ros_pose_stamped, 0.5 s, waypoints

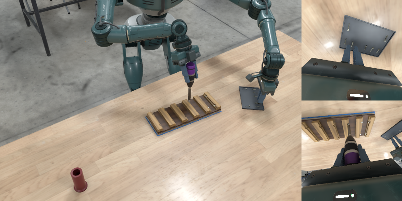R 521 34 165, 44 19 -88, -40 92 0, 36. L 580 352 33, 1 -1 -100, -96 28 -1, 10. Base. Camera 1403 -338 949, -70 16 -70, 22 98 1
right_pose: {position: {x: 0.5206, y: 0.0344, z: 0.1652}, orientation: {x: -0.197, y: 0.949, z: 0.050, w: 0.242}}
right_gripper: {position: 0.0362}
left_pose: {position: {x: 0.5800, y: 0.3518, z: 0.0328}, orientation: {x: -0.602, y: 0.799, z: -0.004, w: 0.000}}
left_gripper: {position: 0.0104}
base: {forward: 0.0000, left: 0.0000, turn_left: 0.000}

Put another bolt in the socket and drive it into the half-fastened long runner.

right_pose: {position: {x: 0.5186, y: 0.0335, z: 0.1624}, orientation: {x: -0.197, y: 0.949, z: 0.050, w: 0.242}}
right_gripper: {position: 0.0000}
left_pose: {position: {x: 0.5807, y: 0.3517, z: 0.0130}, orientation: {x: -0.602, y: 0.799, z: -0.005, w: 0.001}}
base: {forward: 0.0001, left: 0.0001, turn_left: 0.000}
